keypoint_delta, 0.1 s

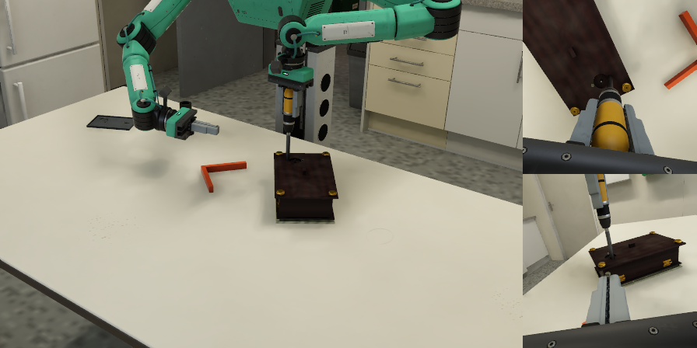R -124 720 1685, 95 9 -29, -29 0 -96, 2. L 79 637 1625, -1 100 0, -80 0 60, 30. Base. Camera 860, 0 45 89, 100 -1 0

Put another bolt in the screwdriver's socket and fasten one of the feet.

R500500500499500495501500504 L501503500507500494492500506 B500500500
